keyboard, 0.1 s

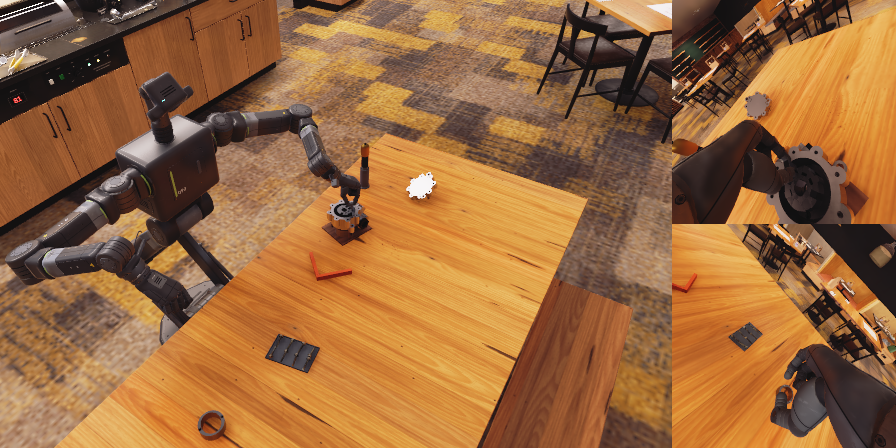R -455 1080 856, 0 100 0, 97 0 -24, 11, tips 17 29 107, 17 65 108, 6 44 74, -10 40 66, -21 39 60. L 36 1244 1479, 5 100 -5, -94 2 -35, 0, tips 15 -36 124, 17 -56 126, 6 -45 65, -10 -42 57, -21 -41 52. Base. Camera 1383, -1 67 74, 100 2 0

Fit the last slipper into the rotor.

R> x1 L> a1 f2 w1 j1
